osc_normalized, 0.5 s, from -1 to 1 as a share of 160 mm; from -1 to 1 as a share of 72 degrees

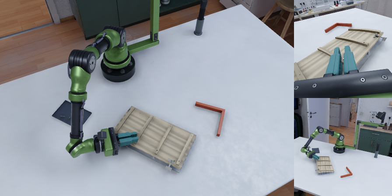R 418 -103 74, 17 97 -18, 99 -17 1, 11. Camera 854 -260 967, -53 26 -81, 45 90 0

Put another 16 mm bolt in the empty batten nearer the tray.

[-0.001, 0.001, 0.024, 0.000, 0.000, 0.000, 0.45]
